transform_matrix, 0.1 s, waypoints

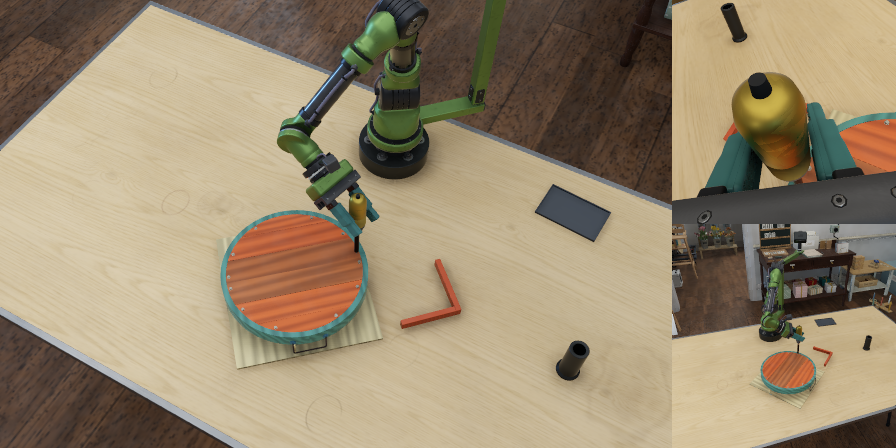R 314 -178 207, 75 43 -50, 50 -87 0, 40. Camera 1132 -463 1468, -54 15 -83, 28 96 -1
matrix: 0.432 0.497 0.752 0.314 0.247 -0.867 0.432 -0.178 0.867 -0.001 -0.498 0.207; gripper: 0.040

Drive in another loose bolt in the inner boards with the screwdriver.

matrix: 0.431 0.501 0.750 0.314 0.253 -0.865 0.433 -0.178 0.866 0.003 -0.500 0.199; gripper: 0.000
